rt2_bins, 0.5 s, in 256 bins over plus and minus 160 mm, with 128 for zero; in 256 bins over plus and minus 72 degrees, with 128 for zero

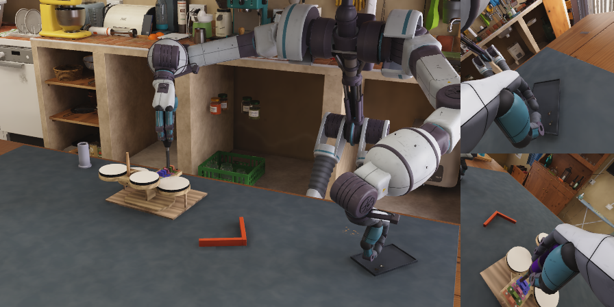R 643 -419 975, 0 1 -100, 94 34 0, 24, tips 22 37 153, 33 81 154, 9 82 154. L 770 281 789, -2 4 -100, 99 -11 -3, 0, tips 24 -45 133, 27 -72 135, 9 -54 93. Base. Camera 2017 472 1547, -84 -41 -37, -44 90 0

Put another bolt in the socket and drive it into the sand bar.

0 130 130 119 128 128 128 235 128 128 128 128 128 128 128 128 128 128 128 128 128 128 128 255 128 128 128 128 128 128 128 128 128 128 128 128
